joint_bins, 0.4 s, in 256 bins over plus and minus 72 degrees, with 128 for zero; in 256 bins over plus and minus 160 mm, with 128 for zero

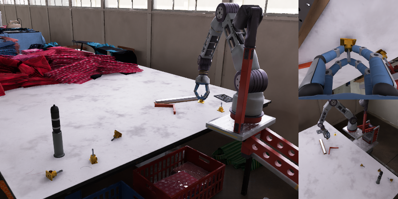R joints 24 34 117 14 47 115, 696 -123 55, -21 28 -94, -86 -50 4, 16, tips 18 -15 146, 18 17 146, -18 6 143, -18 -7 143. Torso joints 355. Base. Camera -363 1287 635, 70 -63 -33, -66 -75 2

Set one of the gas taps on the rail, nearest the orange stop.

128 127 128 128 129 128 3 128 128 128 128 128 128 128 128 128 128 128 128 128 128 128 128
